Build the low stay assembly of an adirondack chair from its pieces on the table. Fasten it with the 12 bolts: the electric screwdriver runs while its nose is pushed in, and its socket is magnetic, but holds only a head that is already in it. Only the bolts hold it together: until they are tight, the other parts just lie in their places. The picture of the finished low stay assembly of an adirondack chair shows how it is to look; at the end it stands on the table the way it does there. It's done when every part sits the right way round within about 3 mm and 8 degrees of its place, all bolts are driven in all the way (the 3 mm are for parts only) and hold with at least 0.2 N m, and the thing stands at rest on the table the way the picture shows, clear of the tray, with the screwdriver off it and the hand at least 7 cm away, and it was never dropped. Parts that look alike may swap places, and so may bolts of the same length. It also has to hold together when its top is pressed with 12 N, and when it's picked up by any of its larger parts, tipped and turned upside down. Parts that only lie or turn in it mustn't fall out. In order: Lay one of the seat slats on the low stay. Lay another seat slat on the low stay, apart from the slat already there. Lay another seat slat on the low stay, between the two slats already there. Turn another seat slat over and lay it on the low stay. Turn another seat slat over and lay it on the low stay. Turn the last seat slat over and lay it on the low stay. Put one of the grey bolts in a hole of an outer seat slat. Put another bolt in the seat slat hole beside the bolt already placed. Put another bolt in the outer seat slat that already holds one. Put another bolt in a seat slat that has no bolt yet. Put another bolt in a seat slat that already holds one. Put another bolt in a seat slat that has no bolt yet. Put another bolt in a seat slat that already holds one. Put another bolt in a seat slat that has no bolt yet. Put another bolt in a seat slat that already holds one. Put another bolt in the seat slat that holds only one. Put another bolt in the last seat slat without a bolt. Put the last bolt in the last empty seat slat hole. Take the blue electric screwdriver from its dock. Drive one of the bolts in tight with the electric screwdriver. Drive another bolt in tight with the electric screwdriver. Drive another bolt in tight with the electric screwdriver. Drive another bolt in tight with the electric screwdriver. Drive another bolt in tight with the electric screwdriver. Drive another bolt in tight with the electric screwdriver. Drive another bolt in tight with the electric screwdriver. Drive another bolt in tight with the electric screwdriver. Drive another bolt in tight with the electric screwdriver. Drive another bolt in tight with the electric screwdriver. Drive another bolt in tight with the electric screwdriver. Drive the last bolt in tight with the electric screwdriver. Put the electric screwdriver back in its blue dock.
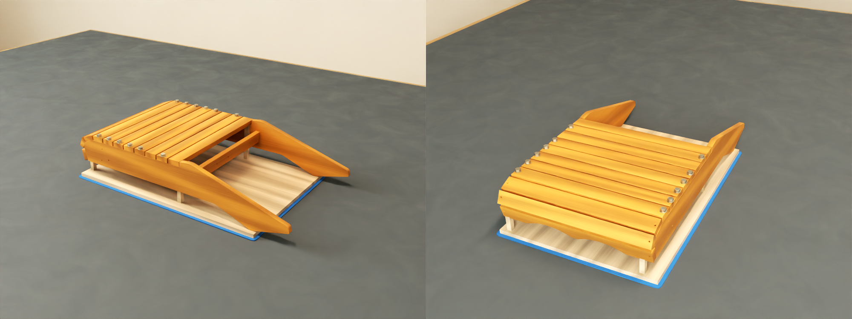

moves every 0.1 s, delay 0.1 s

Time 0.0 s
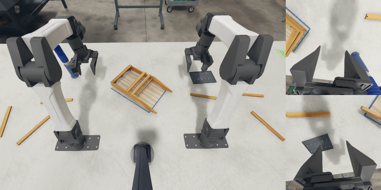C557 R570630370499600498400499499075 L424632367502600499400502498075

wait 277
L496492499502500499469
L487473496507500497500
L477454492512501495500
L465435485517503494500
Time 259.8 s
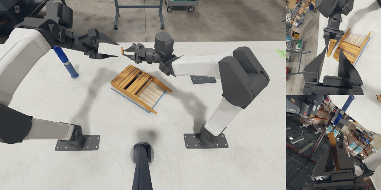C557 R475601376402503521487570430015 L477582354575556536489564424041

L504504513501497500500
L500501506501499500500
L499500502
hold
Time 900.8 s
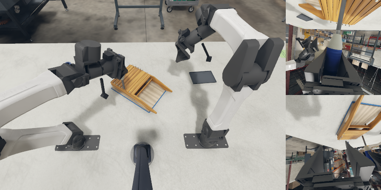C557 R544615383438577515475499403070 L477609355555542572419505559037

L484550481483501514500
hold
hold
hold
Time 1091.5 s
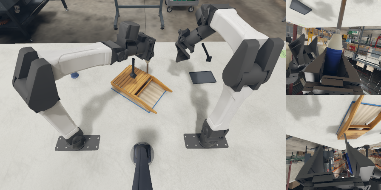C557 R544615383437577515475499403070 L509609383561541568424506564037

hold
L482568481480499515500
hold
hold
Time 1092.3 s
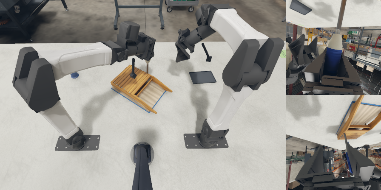C557 R544615383437577515475499403070 L509609383561541568424506564037

L481569479479499516500
L480572478478499517500
L480573478
hold
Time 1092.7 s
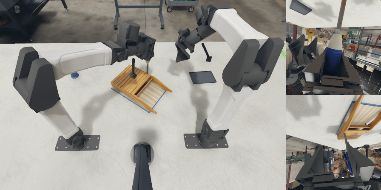C557 R544615383437577515475499403070 L509609383561541568424506564037

hold
hold
hold
hold
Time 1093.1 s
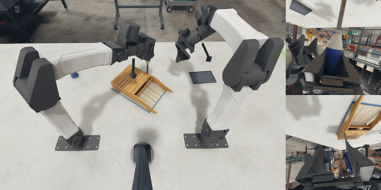C557 R544615383437577515475499403070 L509609383561541568424506564037

hold
hold
hold
hold
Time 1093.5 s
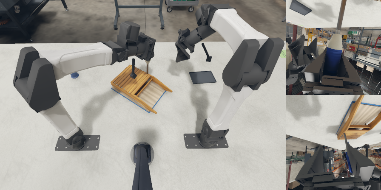C557 R544615383437577515475499403070 L509609383560541568424506564037

hold
hold
L480572477
L480574478478499517500
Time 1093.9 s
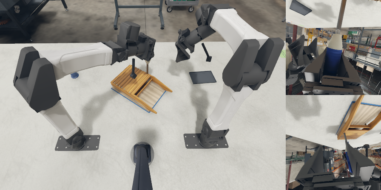C557 R544615383437577515475499403070 L509610383560541568424506564037

hold
L480575477
hold
hold
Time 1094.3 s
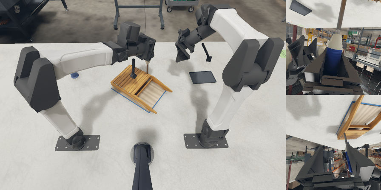C557 R544615383437577515475499403070 L509610383560542568424506564037

L479574477478499517500
L479575477
hold
hold
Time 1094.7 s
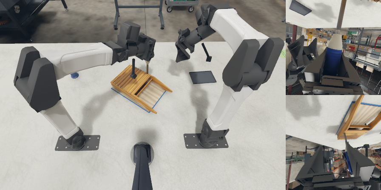C557 R544615383437577515475499403070 L509610383560542568423507564036

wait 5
L480573477
L486547485487500511500
L495509496498500503500
L500481501506500497500
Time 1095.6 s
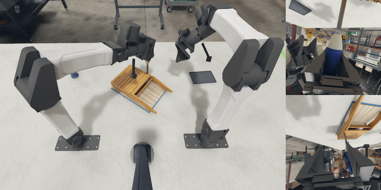C557 R544615383437577515475499403070 L509610383560542568423507563036

L503458503512501493500
L504454504513501492500
L504454505513501492500
L505437506518501488500
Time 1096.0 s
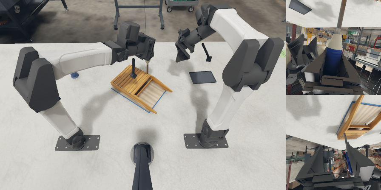C557 R544615383437577515475499403070 L509608383560540569423507563036

L507411507523501483500
L507400506526501481500
L505396505527501481500
L504405503524501483500
L502420501521501486500
L503432501517501488500
L504449503513500490500
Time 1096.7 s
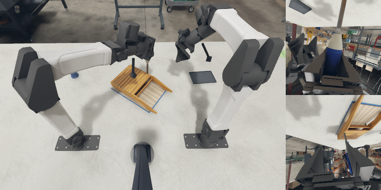C557 R544615383437577515475499403070 L509605383561538570423507563036

L506464505510500492500
hold
L506469506509500493500
hold
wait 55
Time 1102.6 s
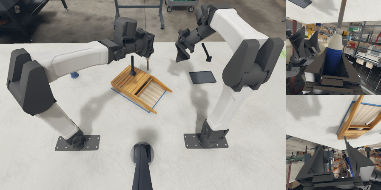C557 R544615383437576515475499403070 L509602382562535571423507564036

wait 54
R505499494498505498460 L503457506
R517497483494515494500 L499435507509499492500
R529494468489528490500 L486416512510496492500
R541491453484542485500 L465401523513491490500
R548484445483552483500 L446406535515486489500
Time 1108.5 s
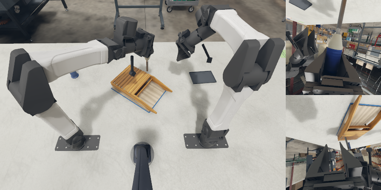C557 R547617379442580516466494406030 L507599383561537570423507563036

R550482444485558483500 L427436541512482492500
R550487443486561484500 L418463538508480495500
R548495443487561486500 L419473532506480496500
R546500444489561488500 L423474526507481497500
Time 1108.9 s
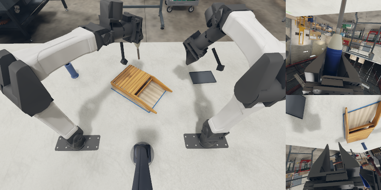C557 R558611365463588529428493431030 L488589395548533581413507549036

R544501445492560489500 L421471522507481497500
R539501451495556490500 L419464520509480497500
R531499460499547492500 L417459517510481496500
R523498470501536494500 L417457512511481496500
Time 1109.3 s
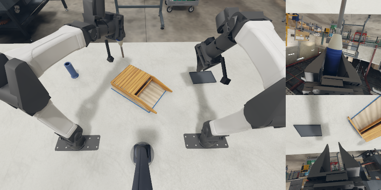C557 R568611353484593535405496468030 L469593401534538586406506534036

R516499480501525496500 L417459508511481497500
R511501485 L418462504510482497500
R507502488 L420465501510482498500
R504503490498505499500 L420467497509481498500
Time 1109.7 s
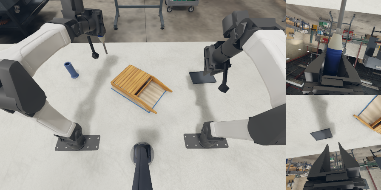C557 R573610347499592539400501494030 L442591406514538592401506513036

R501500495499502500500 L418468490509480499500
R499499498500500500500 L419467484510480499500
R499499499 L421465479510481499500
L424464477510482499500
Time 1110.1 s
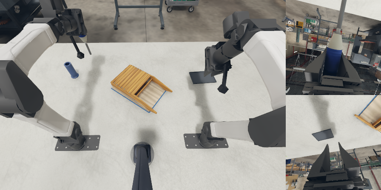C557 R573610346499592539400501496030 L421592405498540592400505495036

L428463476510482500500
L436464479512484500500
L445465483514486501500
L458468489516489502500
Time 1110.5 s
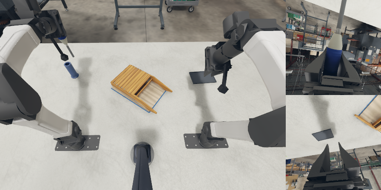C557 R573610346499592539400501496030 L396590397478540589404505474036

L474475496516494503500
L488476503
L497472507
L500466509517502504500
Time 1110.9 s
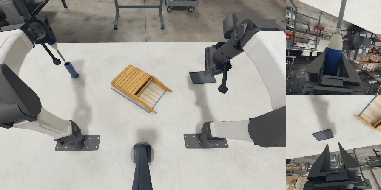C557 R573610346499592539400501495030 L387596393471542586406505466036

L501460511516502503500
L500457512516502503500
hold
L500457511515501503500
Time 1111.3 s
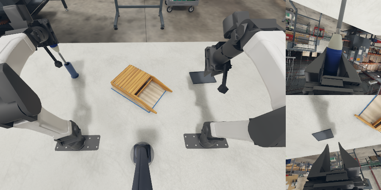C557 R573610346499592539400501496030 L387598393472542586406505466036

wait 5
L499459511
L498468511518500504500
L499481513520500504500
L499504516518500503500
L501523517514501502500
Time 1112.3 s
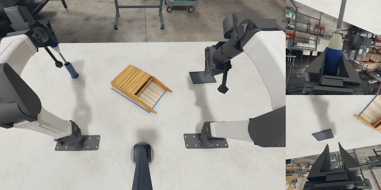C557 R573610346499592539400501496030 L388600394472540587406505467036

L501522517
L499512520
L497501520516501504500
L496493518515500505500
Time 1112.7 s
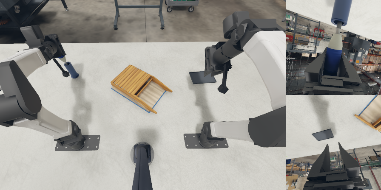C557 R573610346499592539400501496030 L388616394472543586406506467036

L496484517
L496475517514500505500
L496466516515500505500
L496460514
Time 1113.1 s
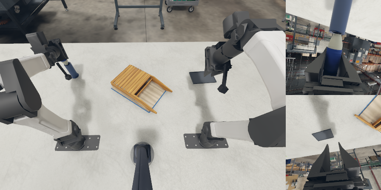C557 R573610346499592539400501495030 L388620394472542586406506467036

L497460513
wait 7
L498459514515502505500
L499455518516504506500
L500453520517505507500
L501453520517506506500
L501455519
L499458517515503505500
